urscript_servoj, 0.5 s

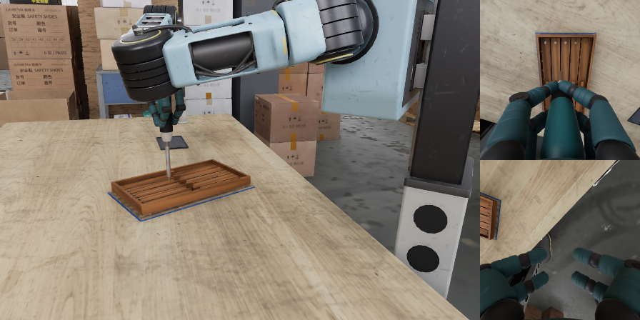R joints 77 79 -59 117 -84 107 -51, 395 -340 278, 0 0 -100, 1 -100 0, 30, tips 19 -23 109, 19 23 109, -19 23 109, -19 -23 109. L joints 73 38 -68 101 -101 104 37, 473 145 195, -1 0 -100, 93 -37 -1, 0, tips 21 5 129, 19 -9 130, -19 -3 129, -19 8 131. Torso joints 681. Base. Camera -132 851 411, 47 -82 -32, -86 -50 2
servoj([1.3446, 1.3712, -1.0311, 2.0478, -1.4628, 1.8730, -0.8954]) # right
rq_move(186) # right
set_thumb([0.019, -0.023, 0.109]) # right
set_index([0.019, 0.023, 0.109]) # right
set_middle([-0.019, 0.023, 0.109]) # right
set_ring([-0.019, -0.023, 0.109]) # right
servoj([1.2693, 0.6684, -1.1810, 1.7617, -1.7632, 1.8082, 0.6479]) # left
rq_move(255) # left
set_thumb([0.021, 0.005, 0.129]) # left
set_index([0.019, -0.009, 0.130]) # left
set_middle([-0.019, -0.003, 0.129]) # left
set_ring([-0.019, 0.008, 0.131]) # left
set_torso([0.681])
set_base([0.000, 0.000, 0.0000])

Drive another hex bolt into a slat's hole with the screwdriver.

servoj([1.2855, 0.6567, -1.1814, 1.6745, -1.7717, 1.8016, 0.5743]) # left
set_thumb([0.018, -0.001, 0.126]) # left
set_index([0.019, 0.008, 0.122]) # left
set_middle([-0.019, 0.008, 0.122]) # left
set_ring([-0.019, -0.009, 0.122]) # left
set_base([0.000, 0.000, -0.0002])
